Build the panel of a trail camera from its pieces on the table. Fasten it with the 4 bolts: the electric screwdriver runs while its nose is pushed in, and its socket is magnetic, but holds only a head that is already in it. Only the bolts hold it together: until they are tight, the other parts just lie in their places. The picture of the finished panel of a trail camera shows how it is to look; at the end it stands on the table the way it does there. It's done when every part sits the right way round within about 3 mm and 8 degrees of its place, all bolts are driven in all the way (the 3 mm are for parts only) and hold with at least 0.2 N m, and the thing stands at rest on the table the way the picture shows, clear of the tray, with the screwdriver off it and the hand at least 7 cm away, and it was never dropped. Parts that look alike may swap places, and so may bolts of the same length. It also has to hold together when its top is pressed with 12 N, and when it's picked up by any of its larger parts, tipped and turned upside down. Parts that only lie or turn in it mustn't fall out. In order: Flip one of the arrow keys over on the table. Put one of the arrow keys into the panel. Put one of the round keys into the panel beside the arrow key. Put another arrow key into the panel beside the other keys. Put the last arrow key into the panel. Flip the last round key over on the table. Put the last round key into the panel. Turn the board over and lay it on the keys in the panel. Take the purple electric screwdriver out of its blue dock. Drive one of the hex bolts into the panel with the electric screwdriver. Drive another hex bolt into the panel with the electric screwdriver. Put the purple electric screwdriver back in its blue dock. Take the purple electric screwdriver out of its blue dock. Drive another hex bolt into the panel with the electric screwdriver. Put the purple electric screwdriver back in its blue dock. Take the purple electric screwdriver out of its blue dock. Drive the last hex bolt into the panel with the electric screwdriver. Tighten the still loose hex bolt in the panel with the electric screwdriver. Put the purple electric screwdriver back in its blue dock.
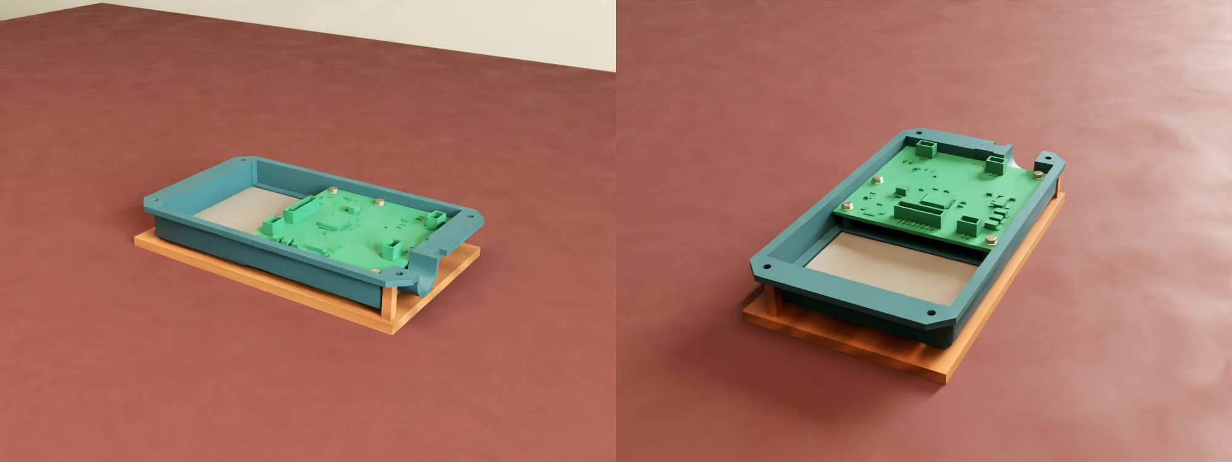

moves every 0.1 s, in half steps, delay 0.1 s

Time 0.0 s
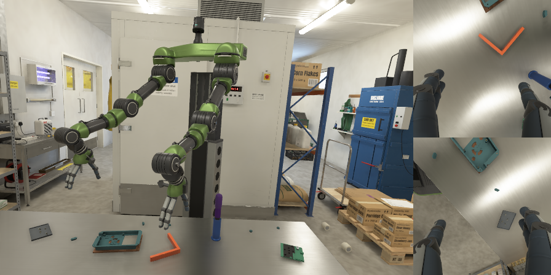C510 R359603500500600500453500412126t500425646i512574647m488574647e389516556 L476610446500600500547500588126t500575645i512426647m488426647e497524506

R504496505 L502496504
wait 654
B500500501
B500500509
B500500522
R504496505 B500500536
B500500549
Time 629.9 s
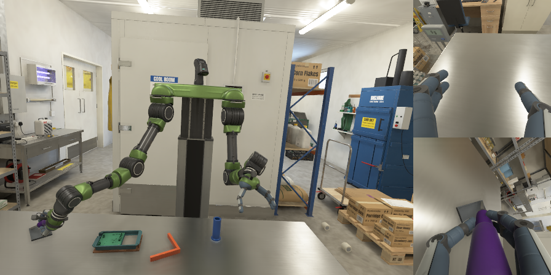C510 R323647478424548543482420558017t500483644i512515646m488519646e402595541 L556604460519560422402514487118t500568645i512433646m488433647e545614577

R532486494495502504500
R532482494495504504500
R528478496
R517478498
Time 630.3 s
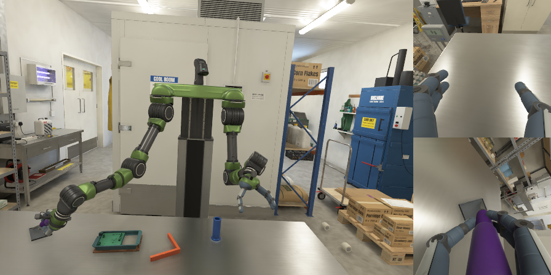C510 R328646477423548543484421560017t500483644i512515646m488519646e405597542 L556604460519560422402514487118t500568645i512433646m488433647e545614577

R508480499
R504488501
hold
hold
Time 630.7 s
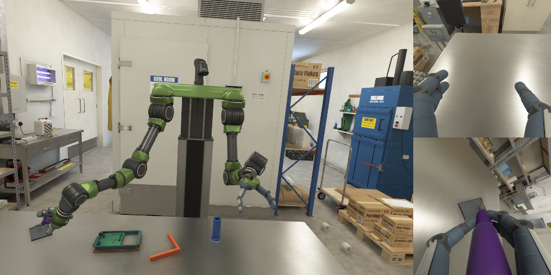C510 R330643476423548543485422560017t500483644i512515646m488519646e406597542 L556604460519560422402514487118t500568645i512433646m488433647e545614577

hold
hold
hold
hold
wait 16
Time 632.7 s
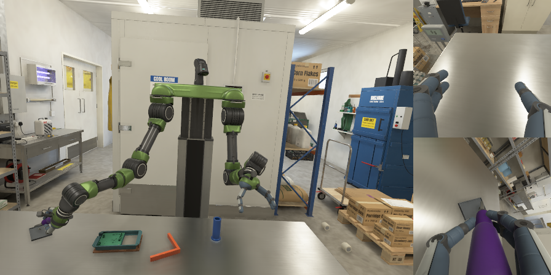C510 R330643476423548543485422560017t500483644i512515646m488519646e406597542 L556604460519560422402514487118t500568645i512433646m488433647e545614577

hold
hold
hold
hold
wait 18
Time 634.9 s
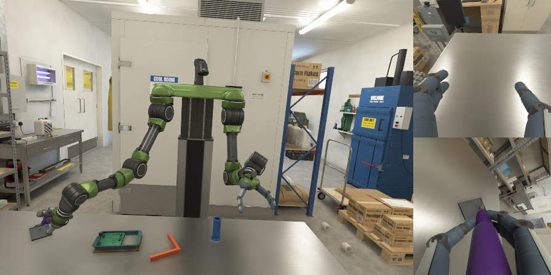C510 R330643476423548543485422560017t500483644i512515646m488519646e406597542 L556604460519560422402514487118t500568645i512433646m488433647e545614577

hold
hold
hold
hold
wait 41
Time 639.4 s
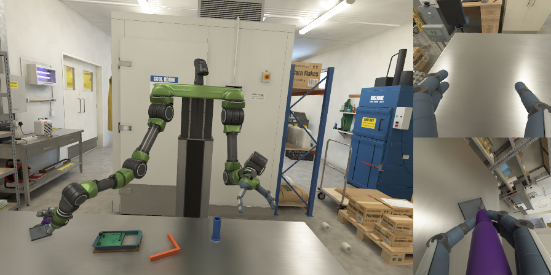C510 R330643476423548543485422560017t500483644i512515646m488519646e406597542 L556604460519560422402514487118t500568645i512433646m488433647e545614577

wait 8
Rm500476490
hold
hold
hold
hold
hold
hold
hold
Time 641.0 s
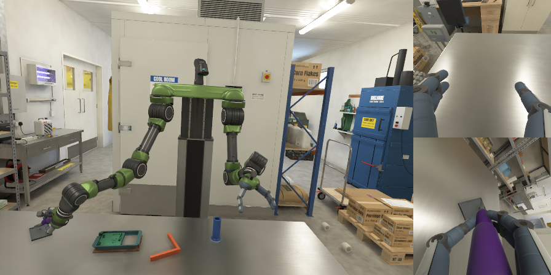C510 R330643476423548543485422560017t500483644i512515646m488519646e406597542 L556604460519560422402514487118t500568645i512433646m488433647e545614577

hold
hold
hold
hold
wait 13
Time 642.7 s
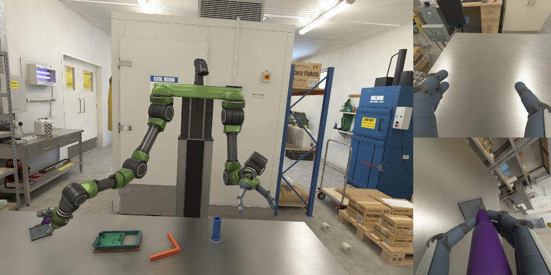C510 R330643476423548543485422560017t500483644i512515646m488519646e406597542 L556604460519560422402514487118t500568645i512433646m488433647e545614577

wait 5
R503494502
R504490501498500499500
R512482501497500498500
R525472504495500496500
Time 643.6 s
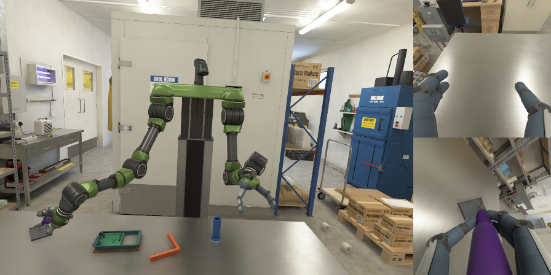C510 R330643476424548543485422561017t500483644i512515646m488519646e406597542 L556604460519560422402514487118t500568645i512433646m488433647e545614577

R544464508493500492500
R567456510491498488500
R588450513488498486500
R605448513486498482500
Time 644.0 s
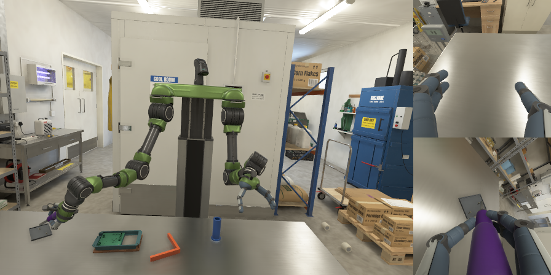C510 R339637477426555540480426564017t500483644i512515646m488519646e410601546 L556604460519560422402514487118t500568645i512433646m488433647e545614577

R616446515484498481500
R621448515486498479500
R622450514484498478500m500476489
R623454512484500478500
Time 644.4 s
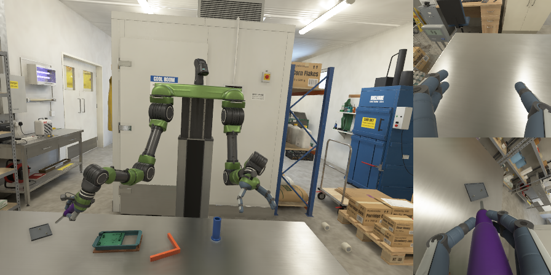C510 R356630479431564534472434569017t500483644i512515646m488519646e415605551 L556604460519560422402514487118t500568645i512433646m488433647e545614577

R625458513484500478500
R628462513484498478500
R628466513484498478500
R629470514482498477500
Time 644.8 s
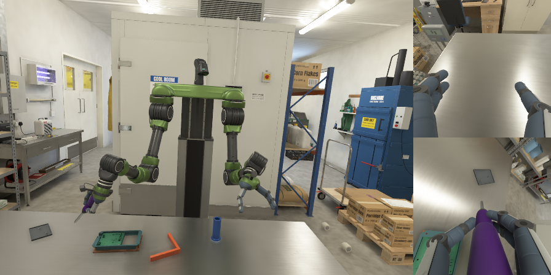C510 R376624481440575526464444575017t500483644i512515646m488519646e420608555 L556604460519560422402514487118t500568645i512433646m488433647e545614577

R628474516482498477500
R627476517482498477500
R626478515482498477500
R626482515484498475500
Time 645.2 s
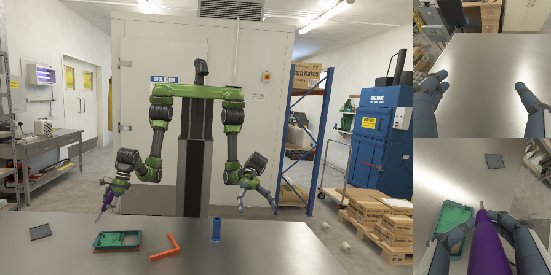C510 R397620483449584518456457579017t500483644i512515646m488519646e425610560 L556604460519560422402514487118t500568645i512433646m488433647e545614577

R624488515485498476500
R608498516486498479500
R589508514488500483500
R565516513491500486500
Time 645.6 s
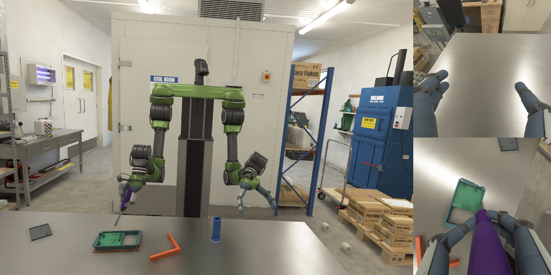C510 R416619485460591509451470582017t500483644i512515646m488519646e429612564 L556604460519560422402514487118t500568645i512433646m488433647e545614577

R543518510494500491500
R522516507496500495500
R508510503
hold
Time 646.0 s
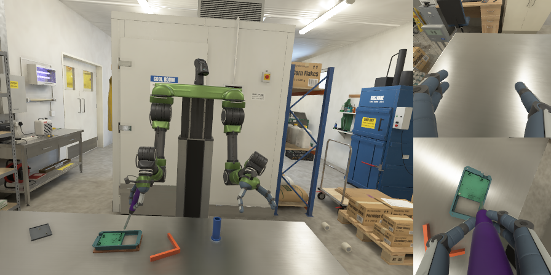C510 R423622486464593506449475583017t500483644i512515646m488519646e431613569 L556604460519560422402514487118t500568645i512433646m488433647e545614577

R499500502
hold
R500498503
hold
hold
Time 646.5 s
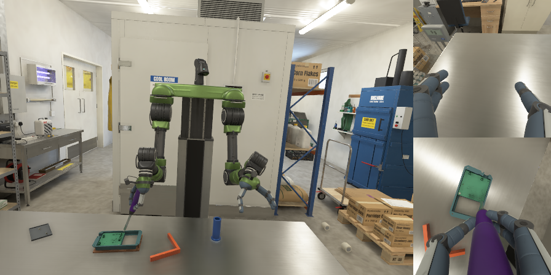C510 R423622486464593506449475583017t500483644i512515646m488519646e431613570 L556604460519560422402514487118t500568645i512433646m488433647e545614577

hold
hold
hold
hold
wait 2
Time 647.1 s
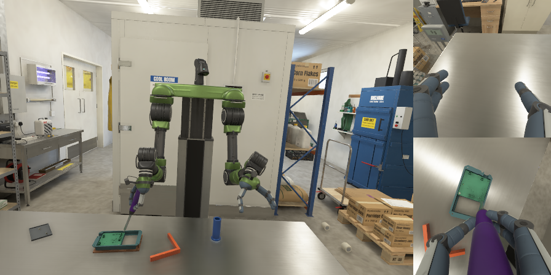C510 R423622486464593506449475583017t500483644i512515646m488519646e431613570 L556604460519560422402514487118t500568645i512433646m488433647e545614577

hold
hold
hold
hold
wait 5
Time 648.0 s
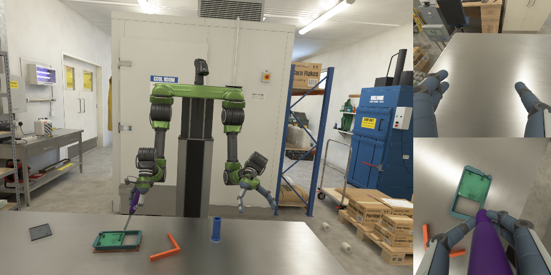C510 R423622486464593506449475583017t500483644i512515646m488519646e431613570 L556604460519560422402514487118t500568645i512433646m488433647e545614577

hold
hold
hold
hold
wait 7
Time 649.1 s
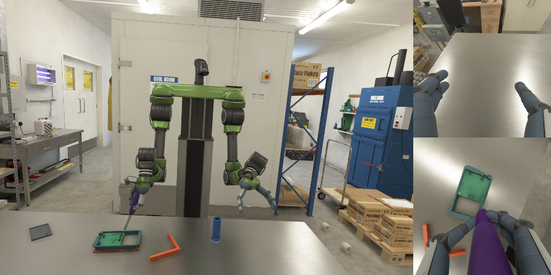C510 R423622486464593506449475583017t500483644i512515646m488519646e431613570 L556604460519560422402514487118t500568645i512433646m488433647e545614577

hold
hold
hold
hold
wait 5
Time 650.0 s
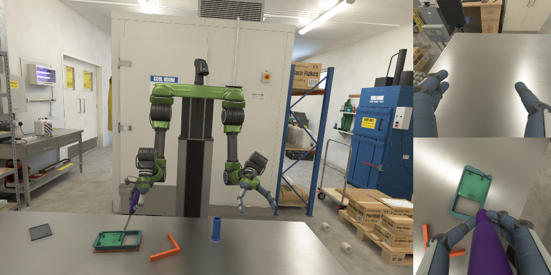C510 R423622486464593506449475583017t500483644i512515646m488519646e431613570 L556604460519560422402514487118t500568645i512433646m488433647e545614577

hold
hold
hold
hold
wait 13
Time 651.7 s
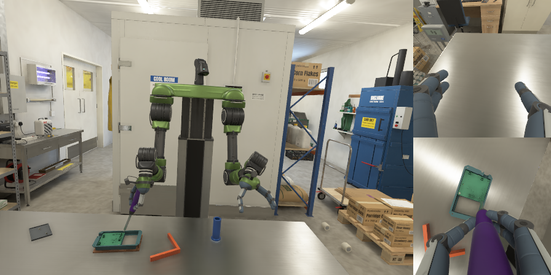C510 R423622486464593506449475583017t500483644i512515646m488519646e431613570 L556604460519560422402514487118t500568645i512433646m488433647e545614577

hold
hold
hold
hold
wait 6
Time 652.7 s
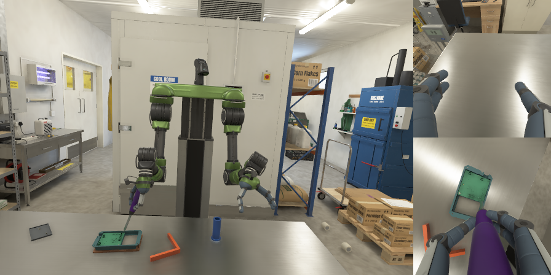C510 R423622486464593506449475583017t500483644i512515646m488519646e431613570 L556604460519560422402514487118t500568645i512433646m488433647e545614577

hold
hold
hold
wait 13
R500498503
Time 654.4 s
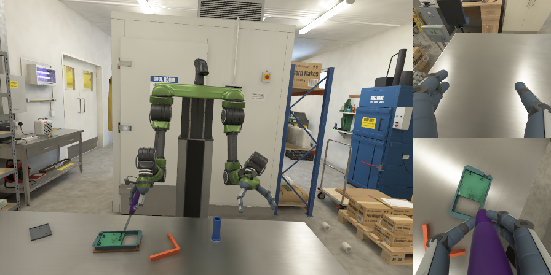C510 R423622486464593506449475583017t500483644i512515646m488519646e431613570 L556604460519560422402514487118t500568645i512433646m488433647e545614577

R498502506
R495508506
R494510508
R494512505
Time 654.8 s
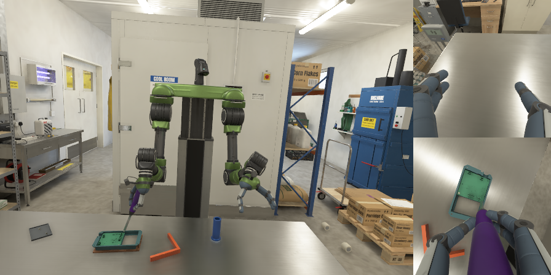C510 R422624487464593506449475583017t500483644i512515646m488519646e430614571 L556604460519560422402514487118t500568645i512433646m488433647e545614577

R496508505
R498506503
hold
R499502502
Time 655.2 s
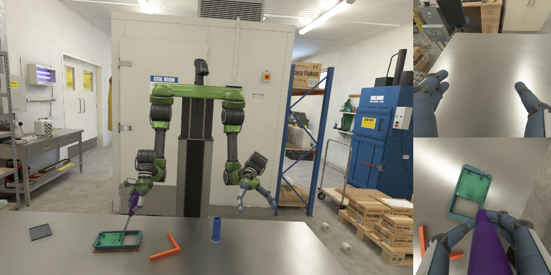C510 R422625487464593506449475583017t500483644i512515646m488519646e430614572 L556604460519560422402514487118t500568645i512433646m488433647e545614577

hold
R499500502498500499500
R498500503500500497500
R496498502499500494500
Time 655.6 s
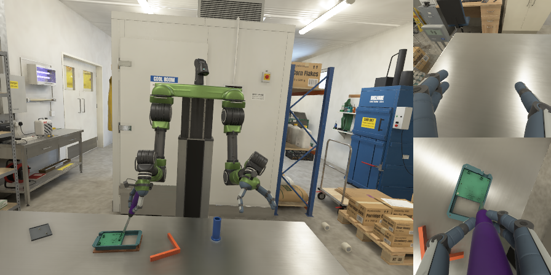C510 R422626487465593506449476583017t500483644i512515646m488519646e430614572 L556604460519560422402514487118t500568645i512433646m488433647e545614577

R495498504500502493500
R490496503497502490500
R483494502496502485500
R475492504496502479500
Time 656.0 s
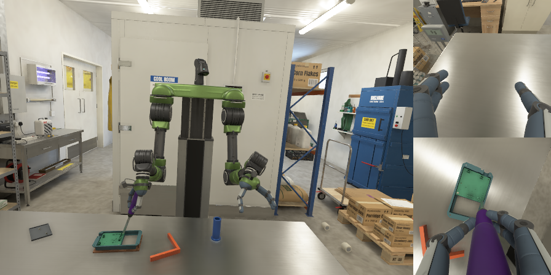C510 R421626487469595506449478583017t500483644i512515646m488519646e430614573 L556604460519560422402514487118t500568645i512433646m488433647e545614577

R465488504498502473500
R456488505497502468500
R452490504498502466500
R454494505497502468500
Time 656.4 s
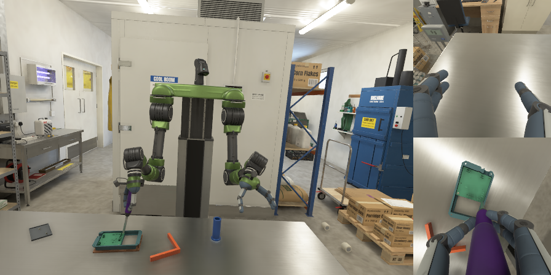C510 R415625487483598505447487584017t500483644i512515646m488519646e427614572 L556604460519560422402514487118t500568645i512433646m488433647e545614577

R462494504496502475500
R472496504497502480500
R483496502
Ri500479490
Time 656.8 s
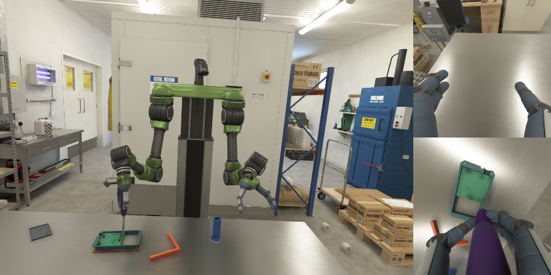C510 R409625488498600503447496585017t500483644i512515646m488519646e423613571 L556604460519560422402514487118t500568645i512433646m488433647e545614577

hold
hold
hold
hold
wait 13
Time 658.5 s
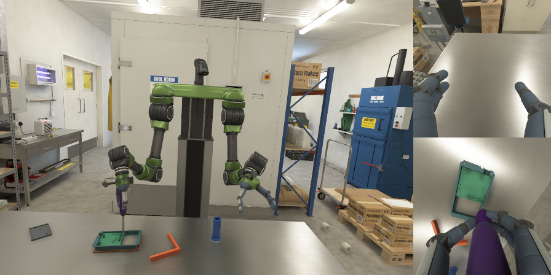C510 R409625488499600503447496585017t500483644i512515646m488519646e422613571 L556604460519560422402514487118t500568645i512433646m488433647e545614577

hold
hold
hold
hold
Rt500526487
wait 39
Rm500475489
hold
R500500503
R500502503
R500506503
R500510503
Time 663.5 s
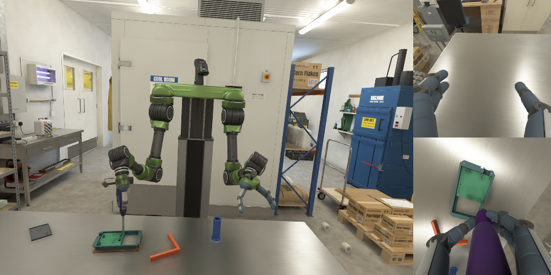C510 R409625488499600503447496585017t500483644i512515646m488519646e422613571 L556604460519560422402514487118t500568645i512433646m488433647e545614577

R502512501
R502512501
hold
R499510502
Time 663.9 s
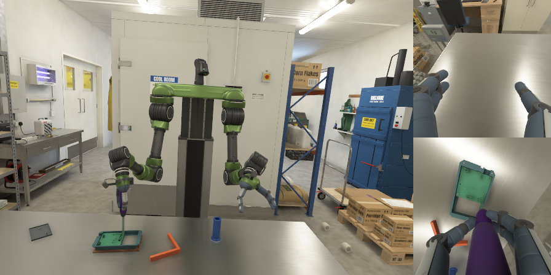C510 R409626488499600503447497585017t500483644i512515646m488519646e423613572 L556604461519560422402514487118t500568645i512433646m488433647e545614577

hold
R498508503
hold
hold
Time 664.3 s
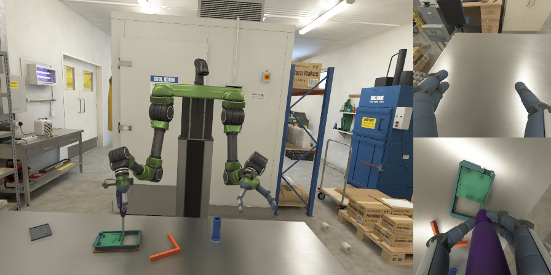C510 R409626488499600503447496585017t500483644i512515646m488519646e423613572 L556604461519560422402514487118t500568645i512433646m488433647e545614577

hold
R500508503
hold
hold
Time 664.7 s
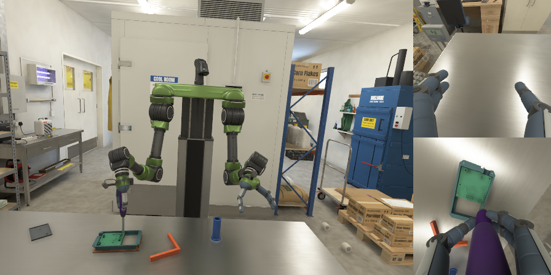C510 R409626488499600503447497585017t500483644i512515646m488519646e423613572 L556604461519560422402514487118t500568645i512433646m488433647e545614577

R500508503
Ri500480491
hold
R500508503
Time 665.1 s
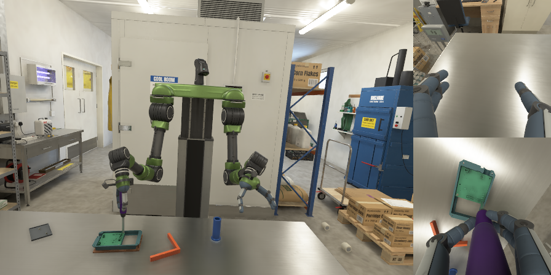C510 R409626488499600503447497585017t500483644i512515646m488519646e423614572 L556604461519560422402514487118t500568645i512433646m488433647e545614577

R499508502
hold
R499508502
hold
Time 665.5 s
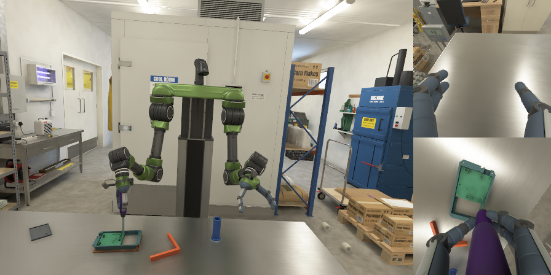C510 R409627488499600503447497585017t500483644i512515646m488519646e423614572 L556604461519560422402514487118t500568645i512433646m488433647e545614577

R499510502
hold
hold
R499508504
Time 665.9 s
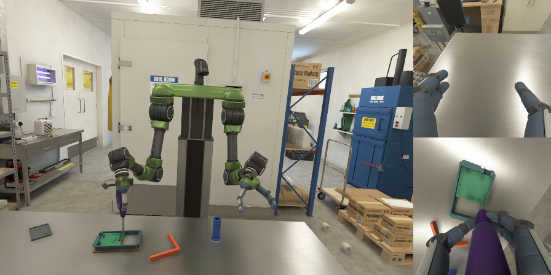C510 R409627488499600503447497585017t500483644i512515646m488519646e423613572 L556604461519560422402514487118t500568645i512433646m488433647e545614577

hold
hold
R500508503
hold
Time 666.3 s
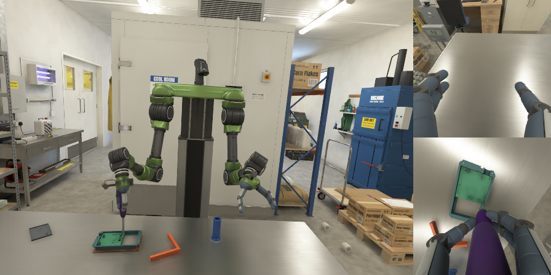C510 R409627488499600503447497585017t500483644i512515646m488519646e423614572 L556604461519560422402514487118t500568645i512433646m488433647e545614577

hold
Ri500486494m500472488
R502504501t500513493i500490496m500488496
Rt500513494i500489496
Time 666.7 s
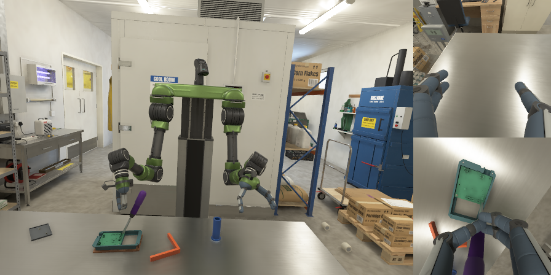C510 R409628488499600503447496585000t500498637i512503640m488503640e423614573 L556604460519560423402514487118t500568645i512433646m488433647e545614577

R500498503
Rt500514493i500488495m500489496
Rt500514492i500487494m500488495
Rt500515491i500486494m500487494
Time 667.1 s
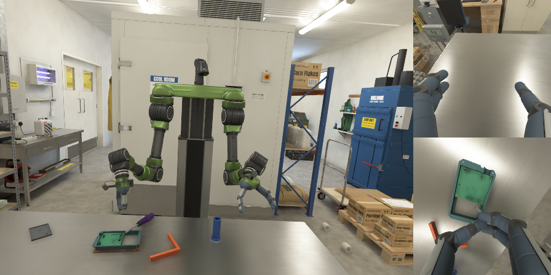C510 R409628488499600503447497585000t500500639i512502642m488504642e423614573 L556604460519560422402514487118t500568645i512433646m488433647e545614577

hold
Rt500515491m500487494
Rt500515491i500486493
hold
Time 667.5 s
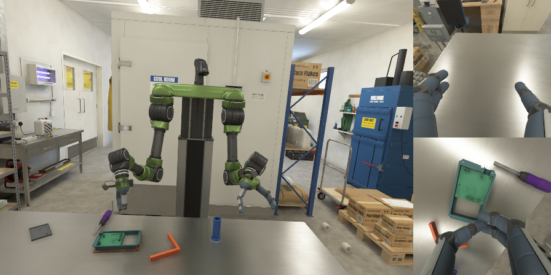C510 R409628488499600503447497585000t500500639i512501642m488503642e423614573 L556604460519560422402514487118t500568645i512433646m488433647e545614577

Rt500516491m500486493
Ri500486493
Rt500516490
Rt500517489i500485492m500486492
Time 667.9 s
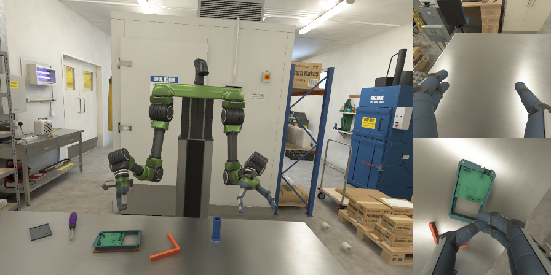C510 R409628488499600503447497585000t500500640i512501643m488502643e423614573 L556604460519560422402514487118t500568645i512433646m488433647e545614577

hold
hold
Ri500485492
hold
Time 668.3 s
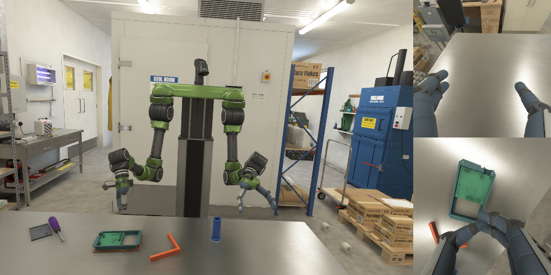C510 R409628488499600503447497585000t500501639i512501643m488502643e423614573 L556604460519560422402514487118t500568645i512433646m488433647e545614577

hold
hold
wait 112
R500496503 L500496503
R500486503e500488497 L500486503e501488498
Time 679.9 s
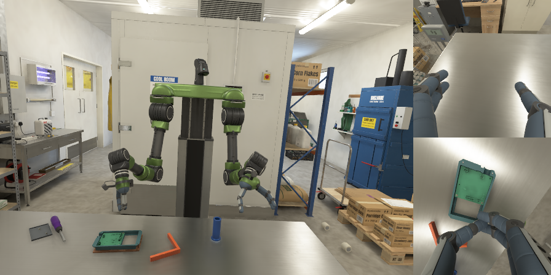C510 R409628488499600503447497585000t500501639i512501643m488502643e423614573 L556604460519560422402514487118t500568645i512433646m488433647e545614577

R500472503e500472497 L500472503e501474498
R499456502e500456497 L500456503e501456498
R499442502e500440500 L500442503e500440500
R500430503e500428500 L499430502e500428500
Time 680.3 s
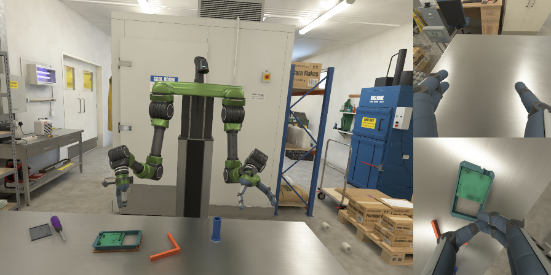C510 R409623488499600503447497585000t500501639i512501643m488502643e423610573 L556599461519560422402514487118t500568645i512433646m488433647e545610577

R502418501e500416500 L500418500e500416500
R502412501e500406500 L500412500e500406500
R500408500e500396503 L502408501e499398504
R499408502e502390507 L500408503e498390509
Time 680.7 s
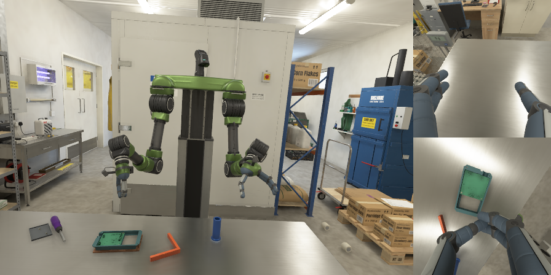C510 R409610488499600503447497585000t500501639i512501643m488502643e423600572 L556586460519560422402514487118t500568645i512433646m488433647e546600575

R500414503e503384512 L500412503e496386515
R500420503e505384516 L500420503e496384519
R502430501e507388520 L500430500e495388524
R500444500e508396523 L500444500e494398525
